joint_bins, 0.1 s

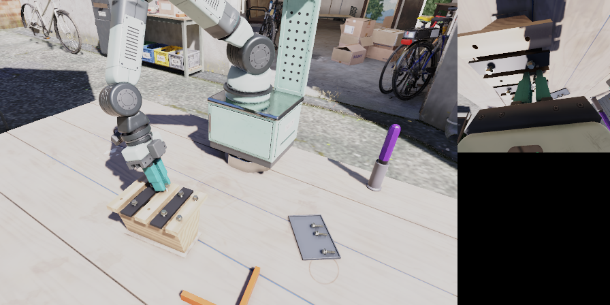R joints 30 46 26 112 1 34 -113, 423 -27 140, -8 34 -94, -98 -21 1, 14. Camera 817 419 596, -72 -45 -53, -55 84 2

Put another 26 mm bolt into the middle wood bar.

128 128 128 128 128 128 128 0
